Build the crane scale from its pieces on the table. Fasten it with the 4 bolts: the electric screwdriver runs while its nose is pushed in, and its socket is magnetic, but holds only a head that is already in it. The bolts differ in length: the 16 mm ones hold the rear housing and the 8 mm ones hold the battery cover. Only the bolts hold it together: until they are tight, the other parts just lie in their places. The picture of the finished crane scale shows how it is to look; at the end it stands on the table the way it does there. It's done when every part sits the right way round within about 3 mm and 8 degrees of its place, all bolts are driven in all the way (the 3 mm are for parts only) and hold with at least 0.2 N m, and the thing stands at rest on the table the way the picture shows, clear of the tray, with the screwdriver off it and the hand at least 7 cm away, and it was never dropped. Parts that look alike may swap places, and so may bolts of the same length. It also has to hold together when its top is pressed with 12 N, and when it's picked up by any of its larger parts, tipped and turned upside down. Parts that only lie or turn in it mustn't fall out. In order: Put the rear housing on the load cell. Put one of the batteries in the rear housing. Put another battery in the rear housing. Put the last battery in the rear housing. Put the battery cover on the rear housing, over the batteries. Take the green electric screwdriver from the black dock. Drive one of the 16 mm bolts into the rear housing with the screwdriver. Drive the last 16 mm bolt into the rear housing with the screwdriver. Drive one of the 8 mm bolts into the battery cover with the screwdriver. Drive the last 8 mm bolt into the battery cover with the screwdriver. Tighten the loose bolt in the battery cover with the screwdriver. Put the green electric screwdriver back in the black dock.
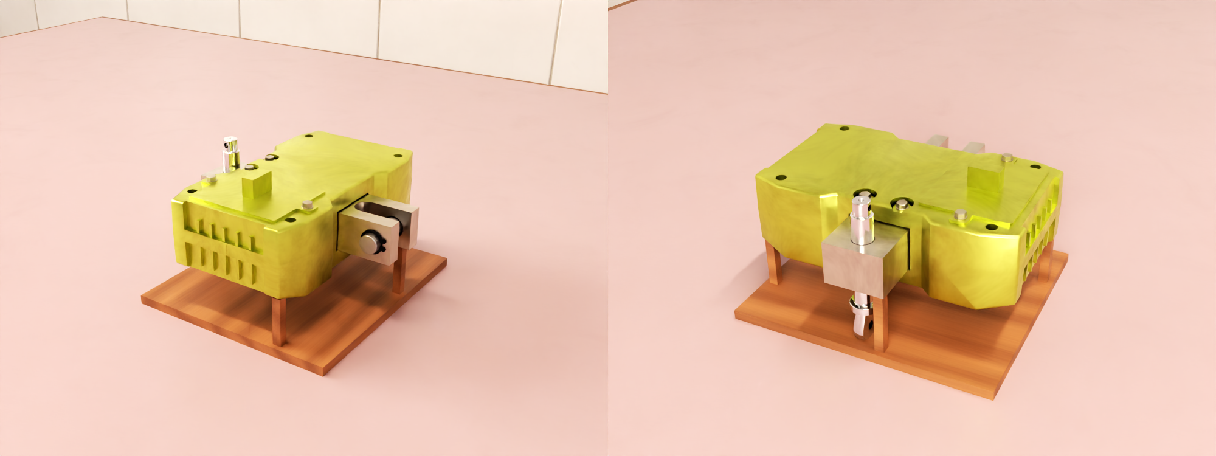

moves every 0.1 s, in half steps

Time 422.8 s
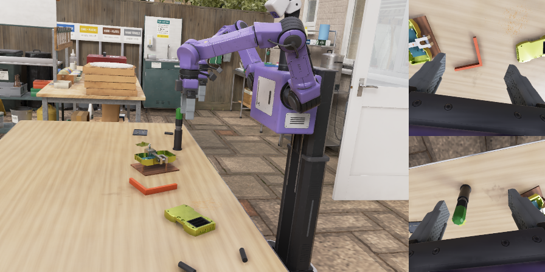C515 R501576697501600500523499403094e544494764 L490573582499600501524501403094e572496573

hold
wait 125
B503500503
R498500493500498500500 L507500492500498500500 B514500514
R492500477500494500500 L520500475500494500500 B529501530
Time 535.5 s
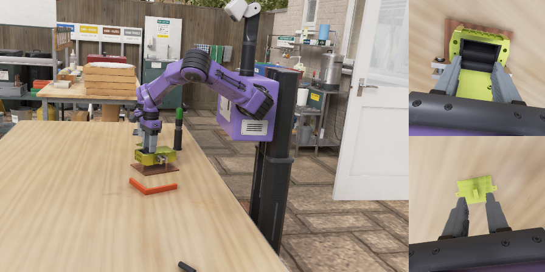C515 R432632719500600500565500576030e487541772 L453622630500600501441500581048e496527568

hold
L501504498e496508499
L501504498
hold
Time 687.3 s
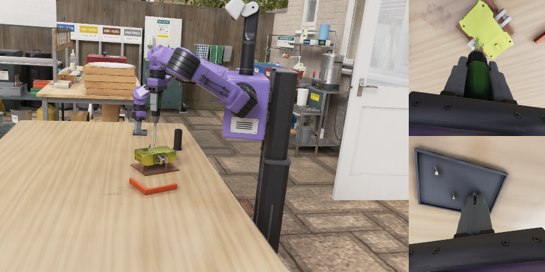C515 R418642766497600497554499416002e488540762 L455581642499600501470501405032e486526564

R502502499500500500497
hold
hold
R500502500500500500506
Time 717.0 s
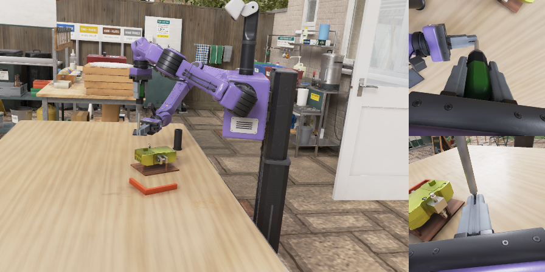C515 R432615674460516410408500540001e494551773 L433576675500600502438501422032e473529601

L500500500500562500500e490526499
L501500498500564500500
L501500498500564500500
L501500498500562500500e491524502
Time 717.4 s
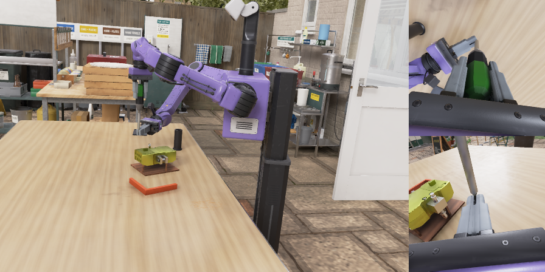C515 R432615674460516410408500540002e494551773 L433576675500600501412501452032e472533600

L500500500498562499500
R502498501 L500500500498562499500
L502500501500534500500
L502502501500492500500e499502498
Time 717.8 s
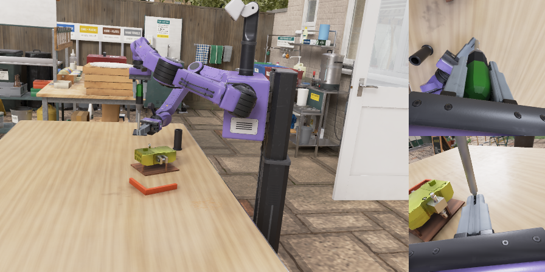C515 R432615674460516410408500540002e494551773 L433576675501600500401501486032e471536601

L502502499500454500500
L502502499500438500500
L502502501500446500500
hold
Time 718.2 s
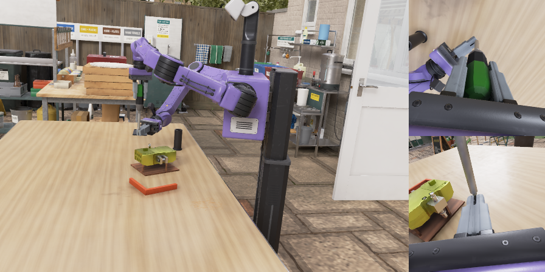C515 R432615674461516410408500540002e494551773 L433576675501600501410501457032e472533600

hold
hold
L501500498500500500500
hold
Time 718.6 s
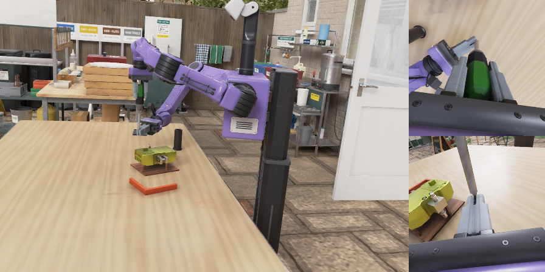C515 R432615674461516410408500540002e494551773 L433576675501600501412501452032e472532600

hold
L500500500500490500500
L500500500500474500500e501498502
L500498500500460500500
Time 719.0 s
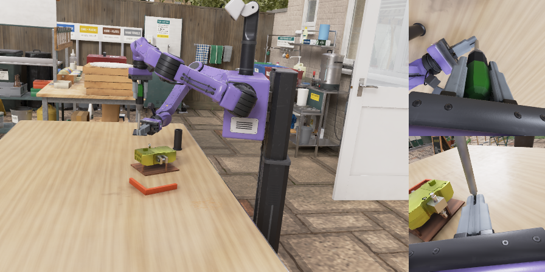C515 R432615674460516410408500540002e494551773 L433576675501600501415502447032e472532600

L502500499500456500500
L502498499499454502500
L502498499499454502500
L502500501498454499500e505486504
